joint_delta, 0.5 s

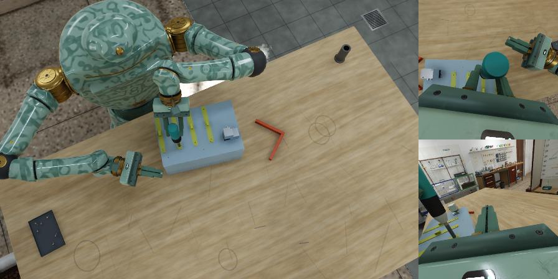R joints 117 50 -115 128 134 30 119, 550 -35 227, 58 82 -3, 82 -58 -1, 2. L joints 124 33 -69 127 127 -117 111, 462 69 300, 52 -21 -83, -39 -92 -1, 33. Torso joints 178. Base. Camera 864 8 1384, -29 13 -95, 43 90 0

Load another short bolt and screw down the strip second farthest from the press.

R500500501499499499501498 L500497499496497502501468 B500500500
